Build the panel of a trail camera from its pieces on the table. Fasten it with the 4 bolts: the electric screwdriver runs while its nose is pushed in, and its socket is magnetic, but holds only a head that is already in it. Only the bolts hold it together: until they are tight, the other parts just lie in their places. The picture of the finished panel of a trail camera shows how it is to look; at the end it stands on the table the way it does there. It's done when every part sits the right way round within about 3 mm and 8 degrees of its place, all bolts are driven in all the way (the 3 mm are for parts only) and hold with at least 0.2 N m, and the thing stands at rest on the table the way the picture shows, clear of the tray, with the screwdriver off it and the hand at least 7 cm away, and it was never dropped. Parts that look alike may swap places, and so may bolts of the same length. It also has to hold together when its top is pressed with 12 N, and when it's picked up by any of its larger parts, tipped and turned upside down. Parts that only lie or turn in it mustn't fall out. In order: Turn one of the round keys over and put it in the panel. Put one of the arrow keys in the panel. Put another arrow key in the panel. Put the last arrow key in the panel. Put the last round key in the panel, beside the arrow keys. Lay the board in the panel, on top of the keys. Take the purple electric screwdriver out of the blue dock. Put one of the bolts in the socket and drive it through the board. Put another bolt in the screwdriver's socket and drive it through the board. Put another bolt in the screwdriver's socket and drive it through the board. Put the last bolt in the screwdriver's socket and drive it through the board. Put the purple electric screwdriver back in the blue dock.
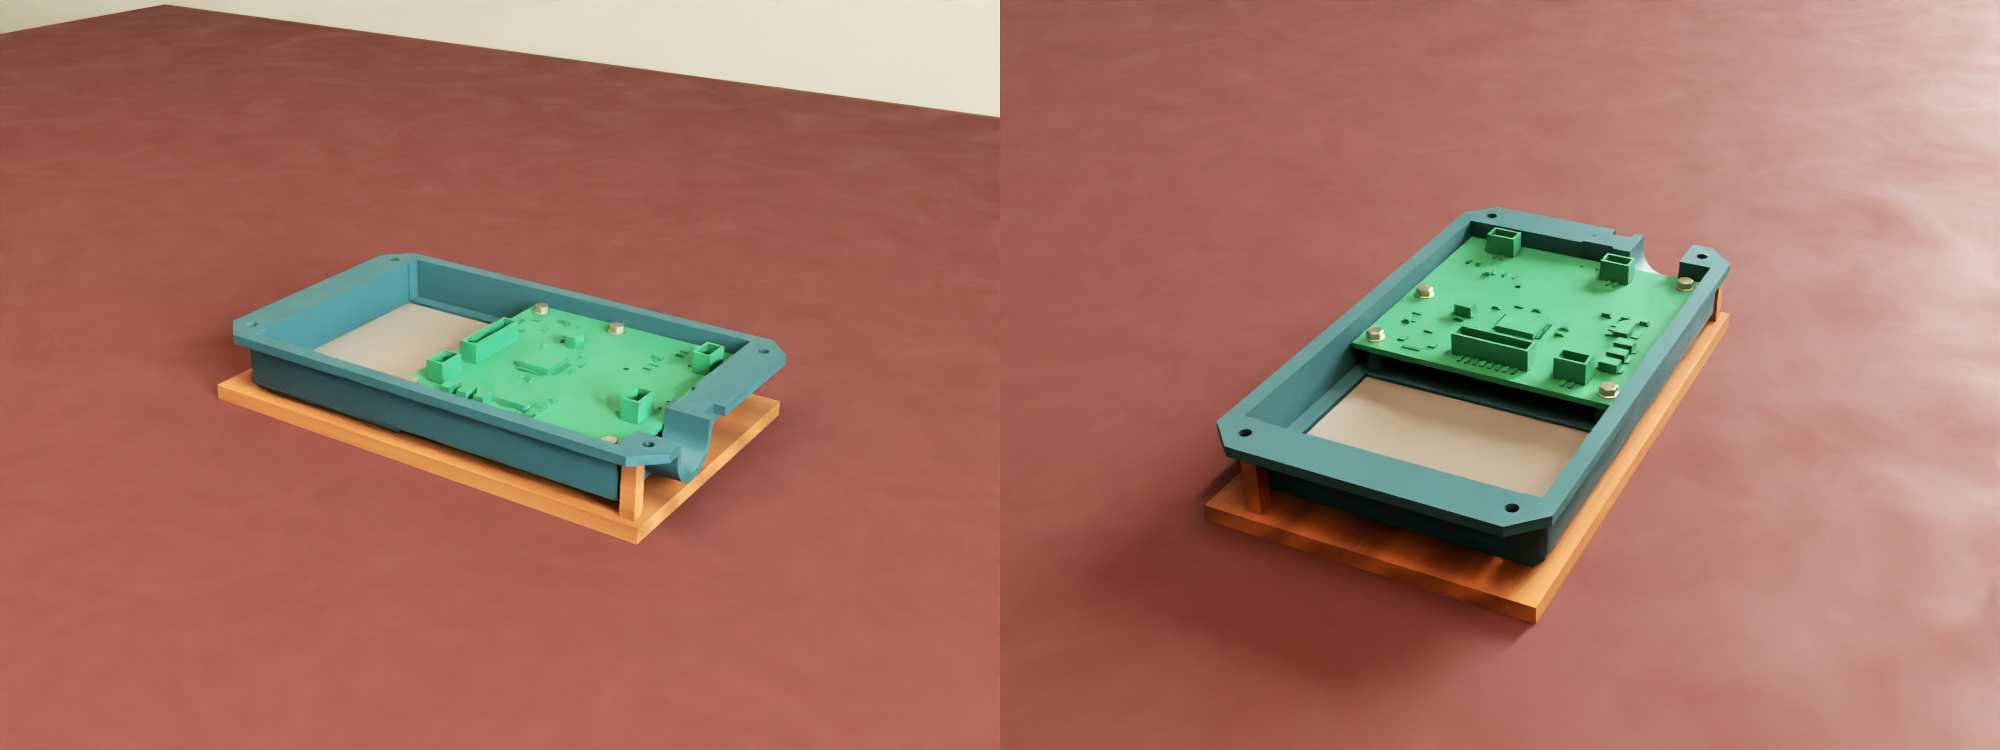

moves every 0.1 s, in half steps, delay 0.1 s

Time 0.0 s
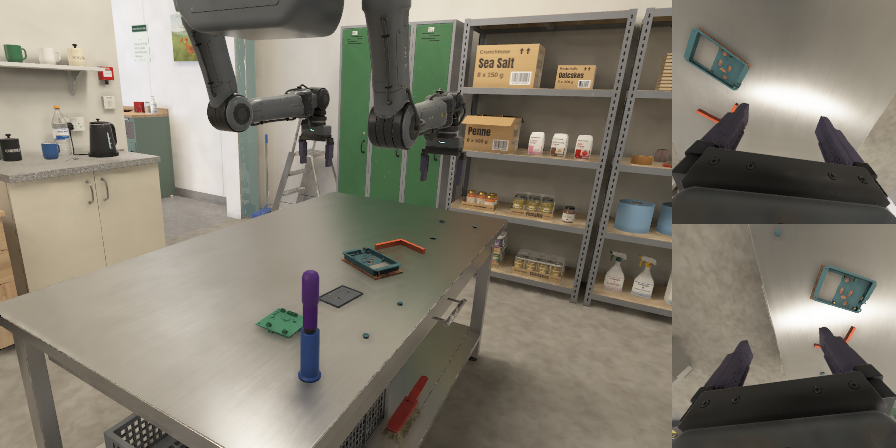C517 R577566562500600500416500554094e528520484 L483565622503600501416502554094e428519551

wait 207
L501496506503502501500
L507490519509508500500
L513480536517516498500
L517468549526524499500
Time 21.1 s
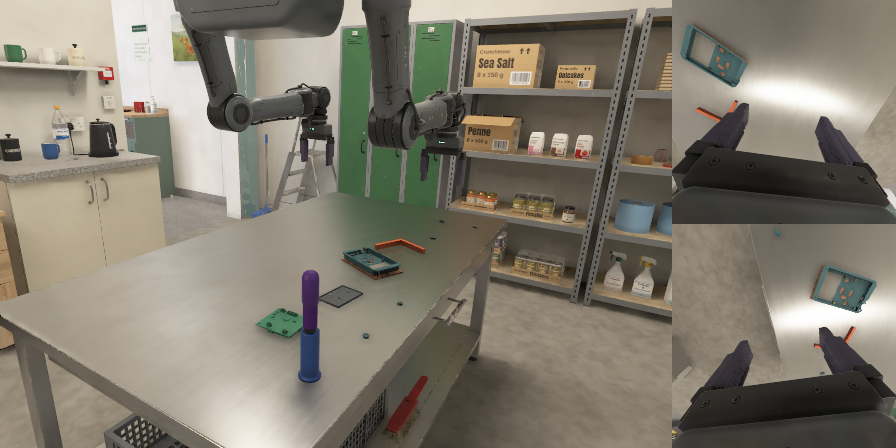C517 R577566562500600500416500554094e528520484 L484563625503600506418499557094e427519552

L525458561535532499500
L534448566541538498500
L545438565544546499500
L553430559547556501500
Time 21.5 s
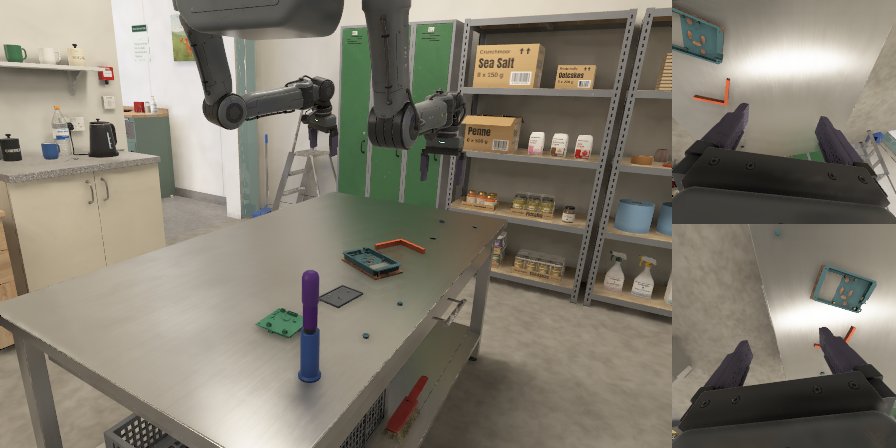C517 R577566562500600500416500554094e528520484 L490553639509594532436481574094e422517560

L558428550547560501500e453472567
L557430535546564502500
L552438515543568506500e444458572
L544452494537570508500e439448572
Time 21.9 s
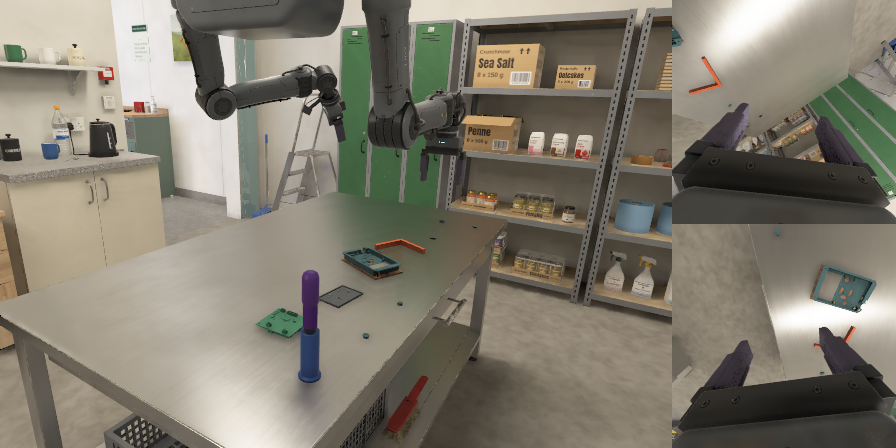C517 R577566562500600500416500554094e528520484 L503537648527579555475450583094e413511574

L527462487532568511500e437440568
L509470482526562512500e436434565
L488484475518558514500e434426561
L463500469510554520500e432420553
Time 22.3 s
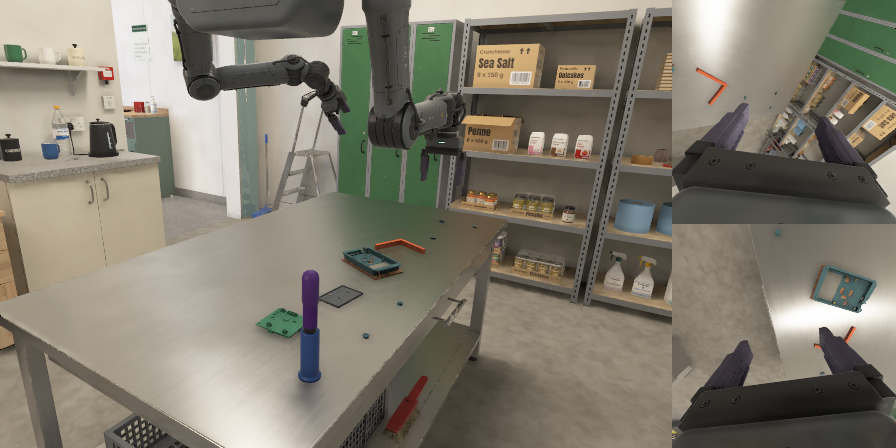C517 R577566562500600500416500554094e528520484 L508529645548570553520432570094e399498590

L439516465502548523500e432418542
L418528464497542526500e431418531
L399534462492536529500e433418522
L384534463485530529500e435422512
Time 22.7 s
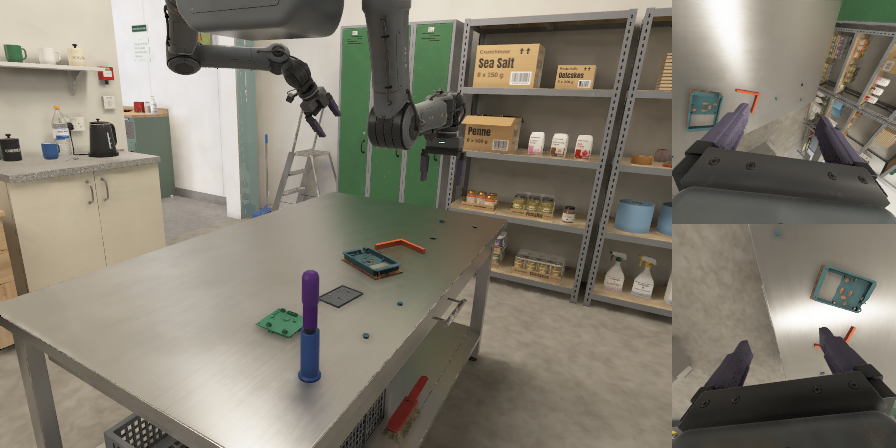C517 R577566562500600500416500554094e528520484 L493533637550578537555438556094e384480599

L375534463481522529500e439428503
L372530460478516528500e445434496
L378522459479512526500e448440490
L388516461480508523500
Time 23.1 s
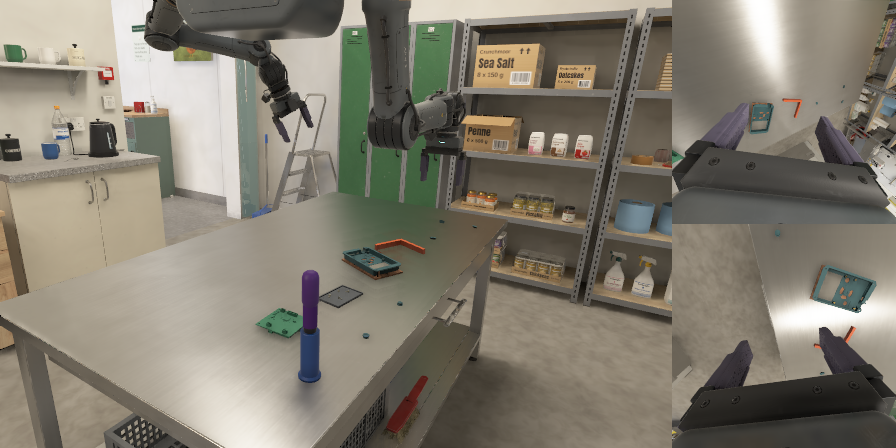C517 R577566562500600500416500554094e528520484 L466540628537591518575460553094e369464600

L398512463479504521500e462458485
L415508466481502516500
L433502472486500511500
L451502477489498510500e485480492
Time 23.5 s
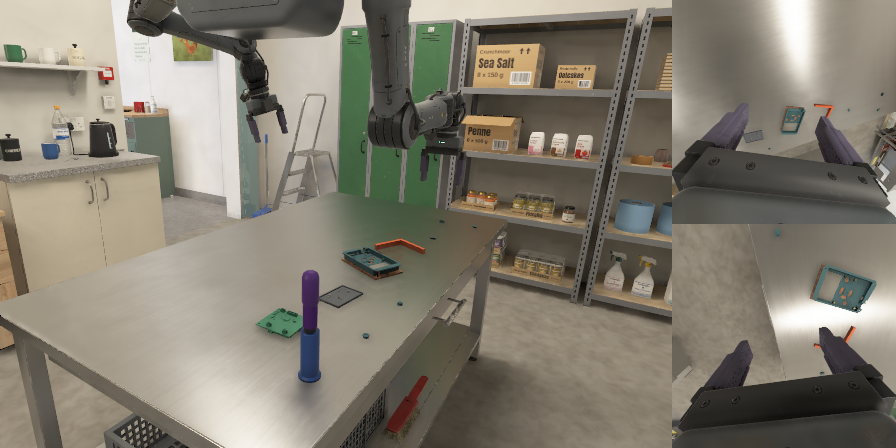C517 R577566562500600500416500554094e528520484 L445543620524597504581478555094e360454596

L472500487493498508500
L489500496497500504500
hold
hold
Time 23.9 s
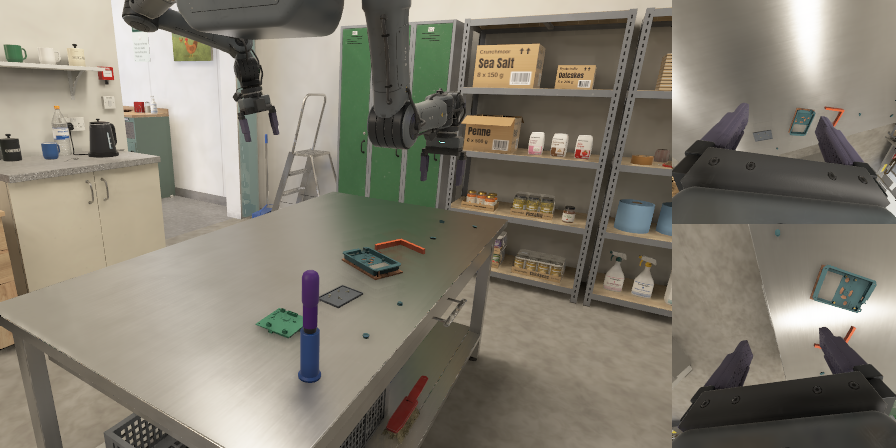C517 R577566562500600500416500554094e528520484 L440543617520598500581483556094e358452595

hold
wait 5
R502498504
R505490511502496495500
R510478520504492489500
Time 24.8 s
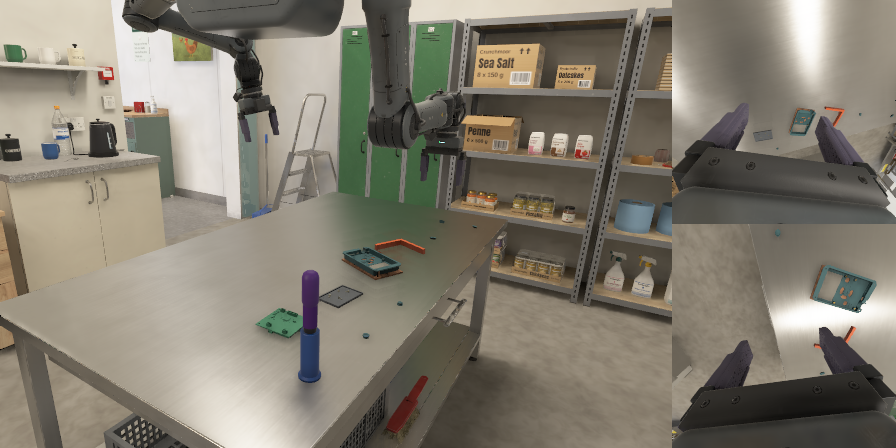C517 R577566562500600500416500554094e529520485 L440543618520598500581483556094e358452595

R513466531506488484500
R516454541509484478500
R514446551511478472500
R507438556512474470500
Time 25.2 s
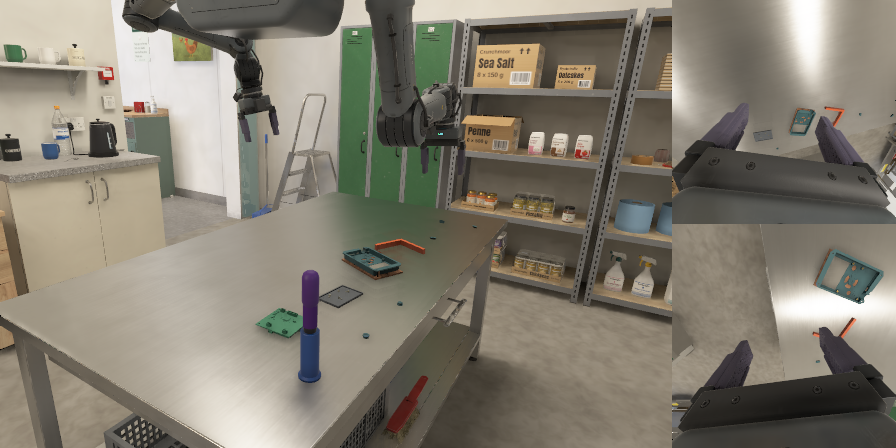C517 R580558569512599505412509546094e534519484 L440543618520598500581483556094e358452595

R501432562511470468500
R489432563513466467500
R475434559515462466500
R460440551512458465500
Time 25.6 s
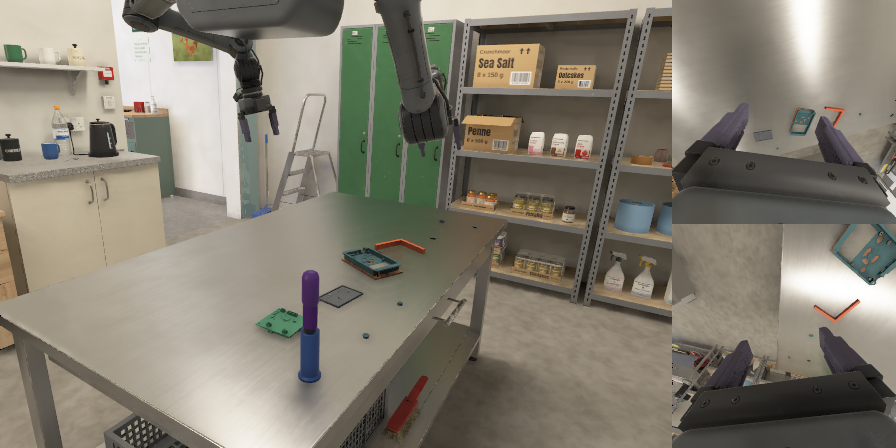C517 R579544583534592519408528527094e545516484 L440543618520598500581483556094e358452595

R449452542510456466500
R439468530508454470500
R428486513504450471500
R421500498501446475500e566460486
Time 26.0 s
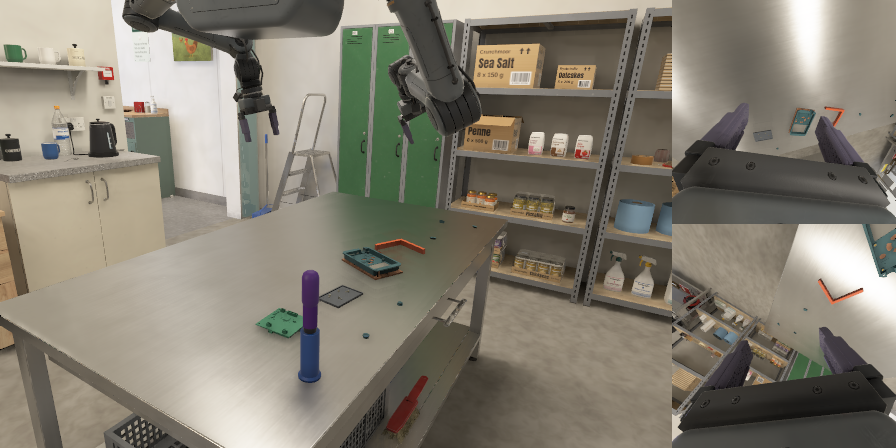C517 R568533592546579539414550499094e560509482 L440543618520598500581483556094e358452595

R415510490500442478500
R405516488497434484500e563450496
R396524479491426491500e554450505
R401536457484424494500e553442508
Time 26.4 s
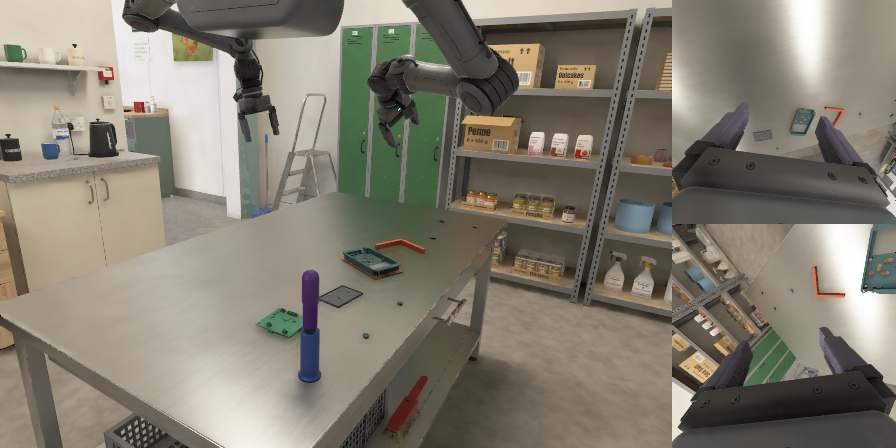C517 R548535590537572559433565464094e575498480 L440543618520598500581483556094e358452595

R421550425474428497500e552436506
R445560396464436500500e548434503
R473560375457448499500e542436500
R496554364453460499500e535438499
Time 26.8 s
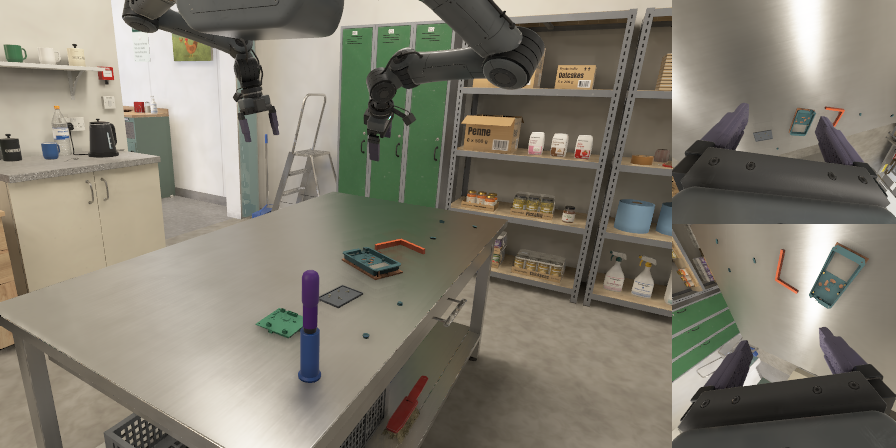C517 R531545573508582557465556424094e587484481 L440543617520598500581483556094e358452595

R514546360453468499500e531444496
R529534363454476498500e526450494
R535522374456484497500e520456495
R533512393462488496500e513462496
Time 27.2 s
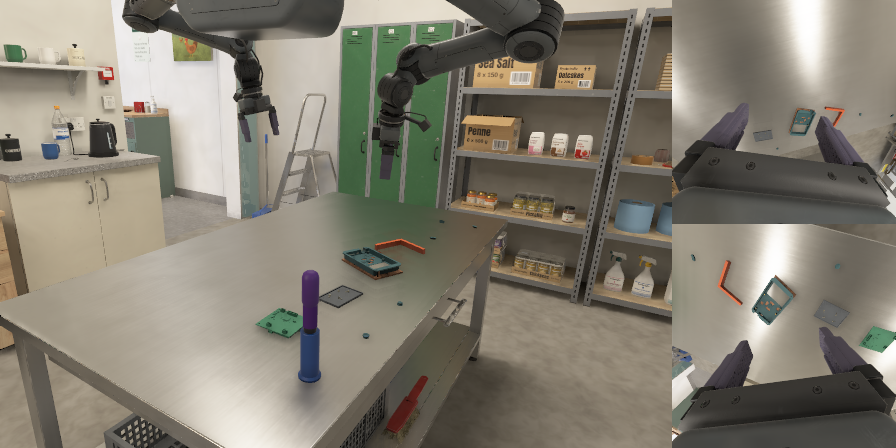C517 R533555542498596526488526404094e594471479 L440543617520598500581484556094e358452595

R530506414470492497500 L498500501
R524502435476496496500e508480498
R516500459483498497500
R507498483
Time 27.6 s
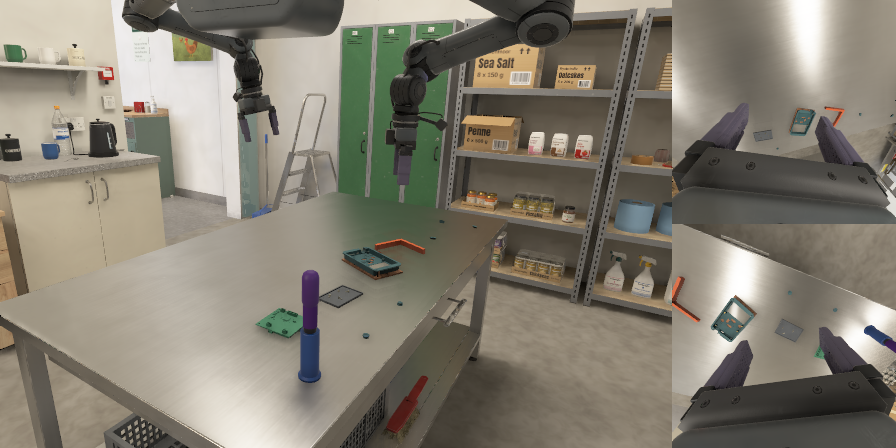C517 R540557521500600503494503400094e597465477 L439543617520598500581483556094e358451595

hold
hold
hold
hold
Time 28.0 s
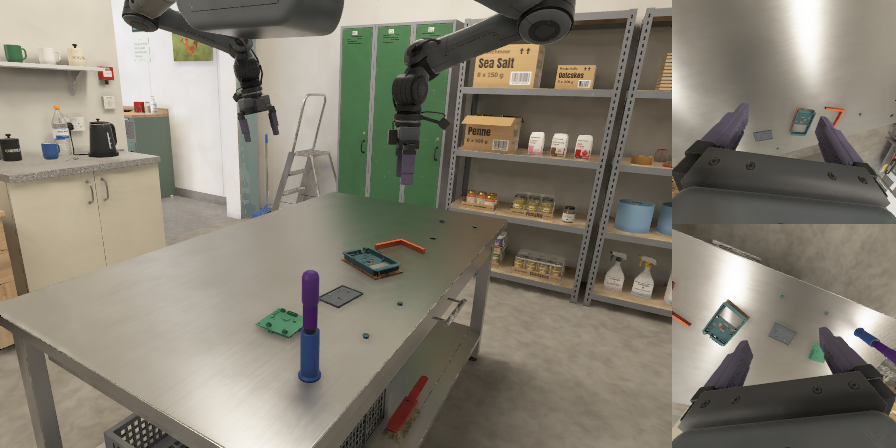C517 R541557519501600500495500400094e597464477 L439543618520598500581483556094e358451595

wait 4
R500502500 L500502500
R500508500 L500508500
R500518500e502518504 L500518500e498520501
R500528500e502530504 L500528500e498532501
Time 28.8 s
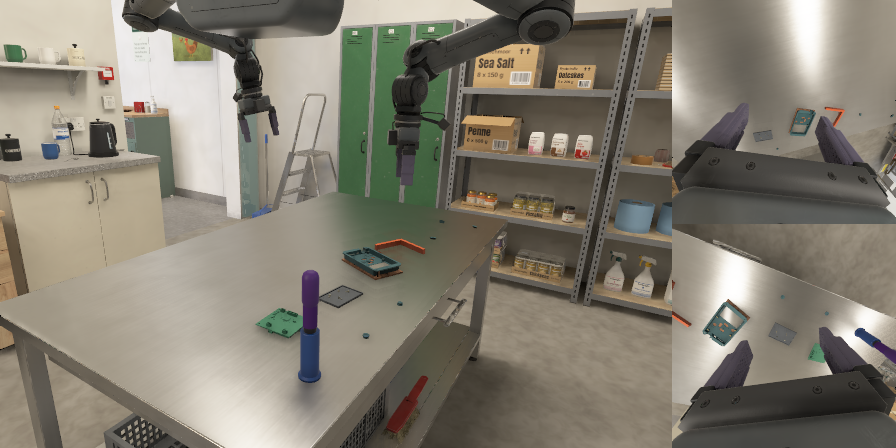C517 R541558519501600500495500400094e597465477 L439544618520598500581483556094e358452595

R499534498e501536502 L499534498e498536501
R500538500e500540500 L500538500e499540498
R500548500e500548500 L500548500e500548500
R500554500e501556502 L500554500e500556500
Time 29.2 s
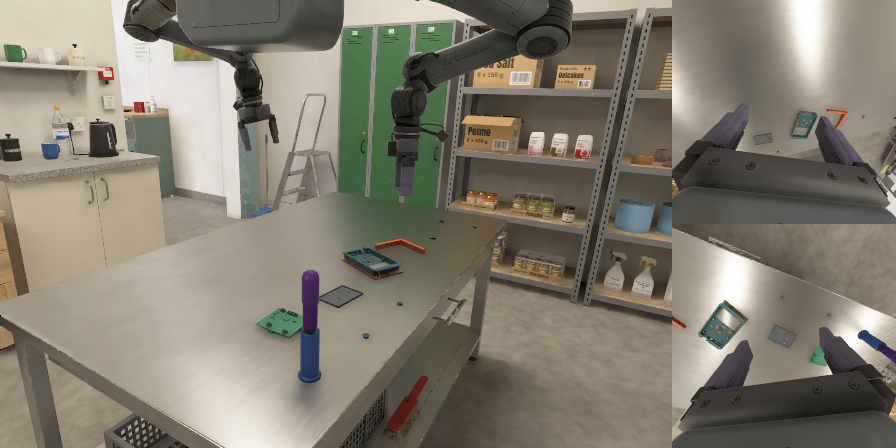C517 R541565519501600500495500400094e597472478 L439551618520598500581483556094e358460595

R500560500e501562502 L500560500e498562501
R500564500e503568501 L500564500e498566501
R502568499e506572504 L500568500e497570504
R502572499e509576505 L500572500e497572504
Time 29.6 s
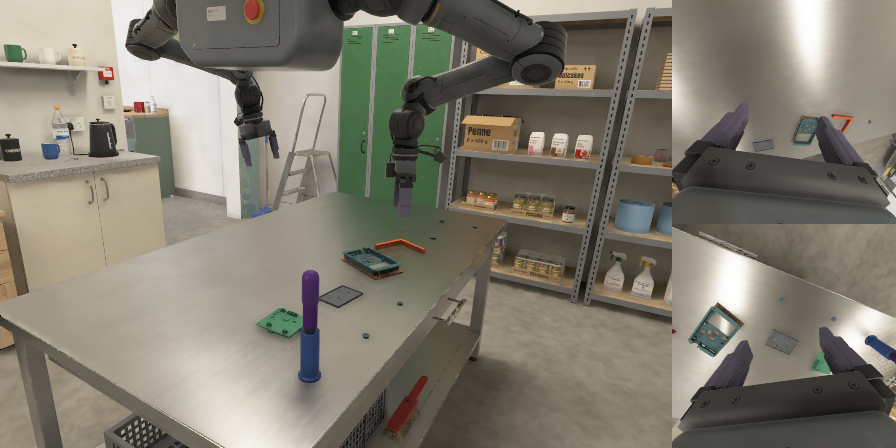C517 R541579519501600499495500400094e596485477 L440565617520598500581484556094e358473594

R502574499e511582508 L500574500e496576506
R499572498e513586509 L500574500e494578510
R500572500e519590511 L500572500e493578512
R500570500e522592514 L500570500e492578515
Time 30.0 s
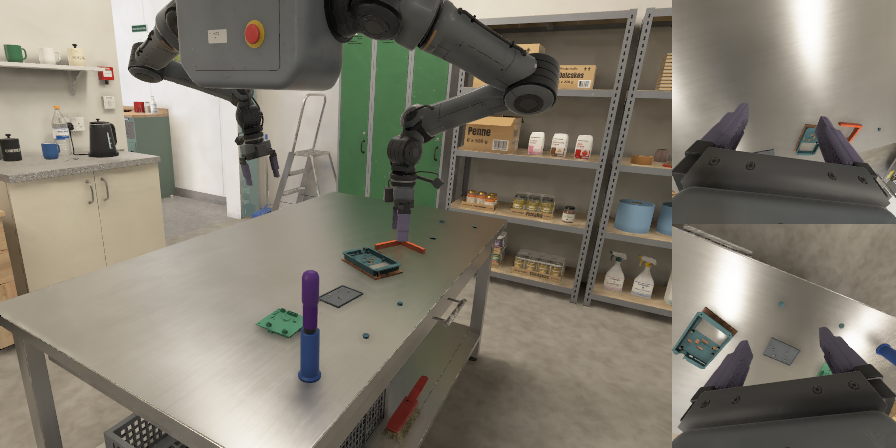C517 R541595519501600499495499400094e595500476 L439581618520598500581484556094e359489593

R502568499e526592516 L500568500e489576519
R502564499e530592516 L500564500e488574521
R502560499e534592519 L500560500e487572524
R501556497e535590521 L500556500e485568525
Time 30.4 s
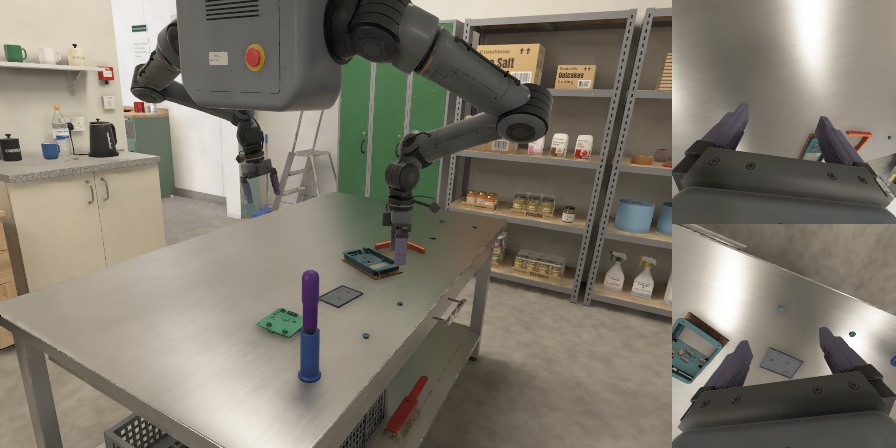C517 R541611519502600499495499400094e593513475 L440597618520598500581484556094e360504592

R501548497e537584522 L498548501e484564528
R502540499e540580523 L497542499e483556528
R502532499e540572523 L499534498e483548528
R502524499e537564522 L500526500e484542528
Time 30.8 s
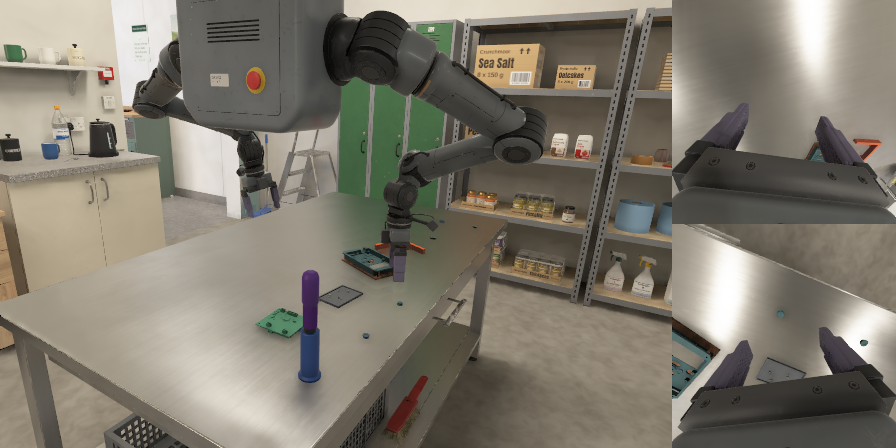C517 R541621519502600499495499400094e592524475 L440607618520598500581484556094e360514592

R504518498e537552522 L500516500e486532527
Re535540521 L500508500e487520524
R502502499e529530519 Le488512521
Re524522517 Le491508518
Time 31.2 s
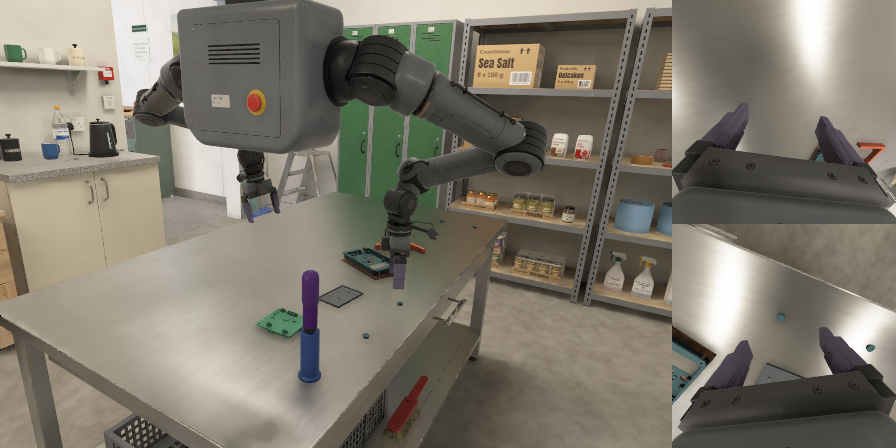C517 R541626519502600499495499400094e594530476 L440612617520598500581484556094e359520593

Re518516514 Le493504512
Re512512510
Le497502504
hold
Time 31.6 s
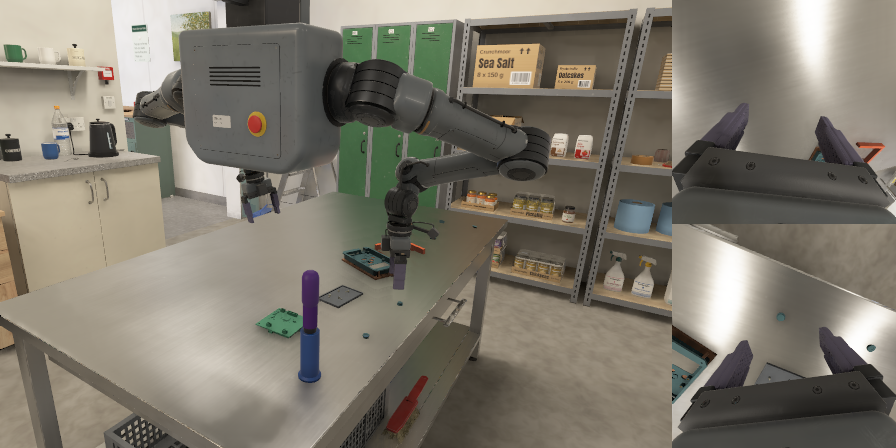C517 R541626519501600500495500400094e597533477 L440612618520598500581483556094e358521595

hold
hold
hold
hold
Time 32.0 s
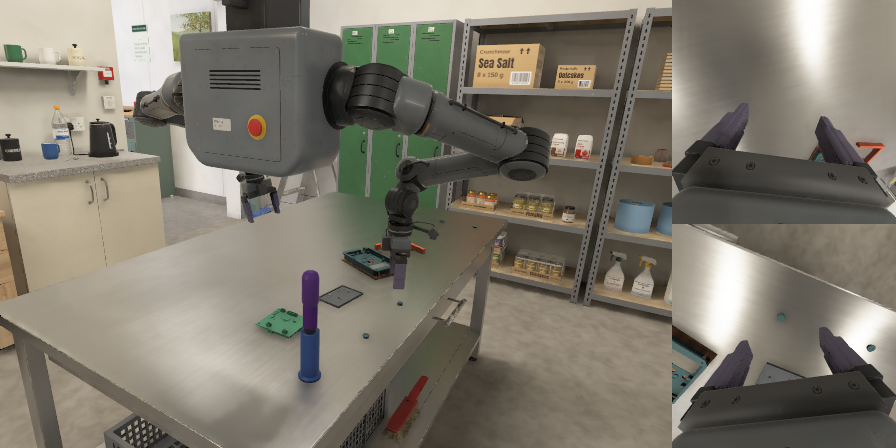C517 R541626519501600500495500400094e597533477 L440612618520598500581483556094e358521595

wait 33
R500504500500500500460
R503514501500500500460
R503526501498500501460
R505542502
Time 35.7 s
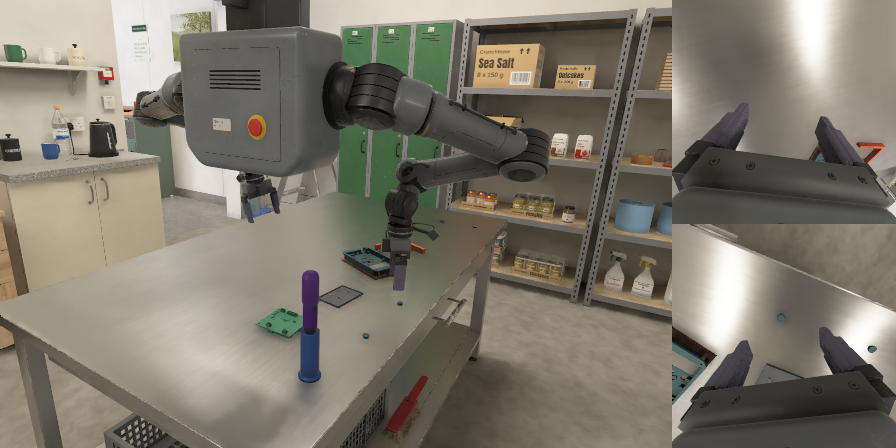C517 R541627519501600500495500400094e597533477 L440612617520598500581483556094e358521595

R506552504500500500460
R505550502500500500460
R505542502500500500467
R503526501
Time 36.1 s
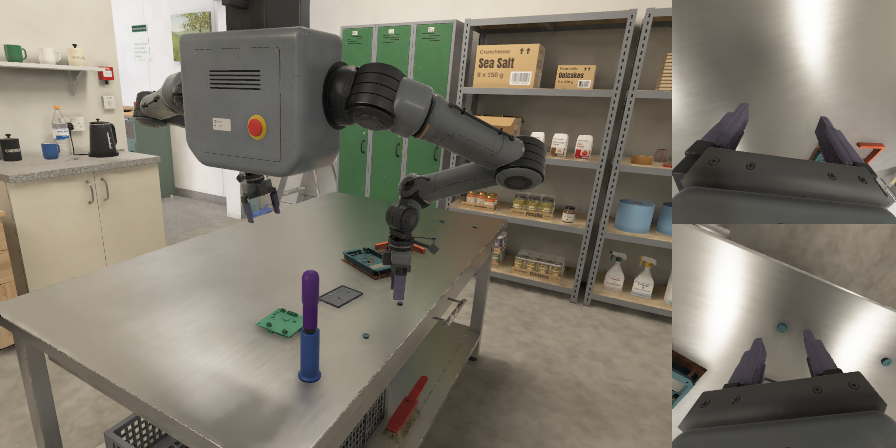C517 R542638520500600499495499400047e595538477 L440612617520598500581483556094e358521595

R500512500
hold
hold
R500500500
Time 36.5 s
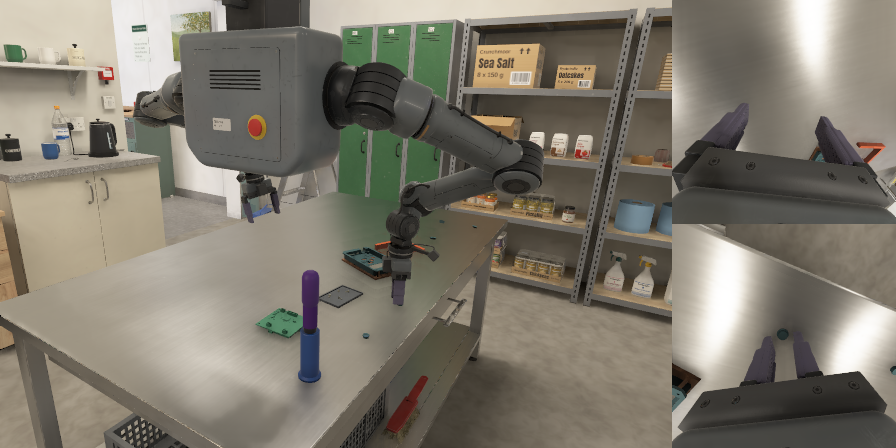C517 R543641520500600499495499400028e595540477 L440612618520598500581483556094e358521595

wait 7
R500502500
R500504500
R500506500
R500506500
R500506500
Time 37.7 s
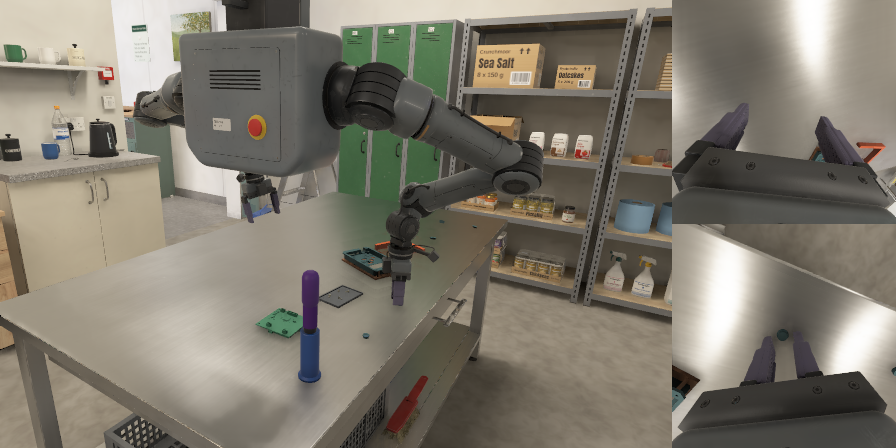C517 R543642520500600499495499400028e594540477 L440612618520598500581483556094e358521595

hold
R500504500
R500506500
R500506500
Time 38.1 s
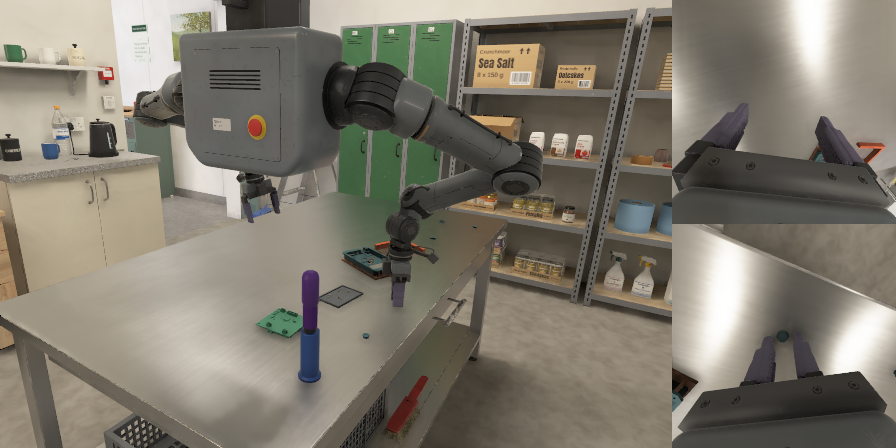C517 R542643520500600499495499400028e594540477 L440612618520598500581483556094e358521595

R500504500
R500504500
R500506500
R500508500
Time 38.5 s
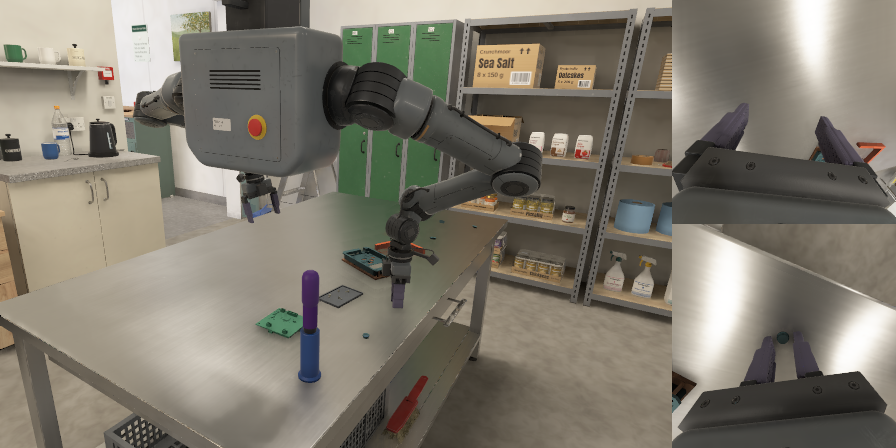C517 R542644520500600499495499400028e594541477 L440612617520598500581483556094e358521595

R500500500
hold
hold
hold
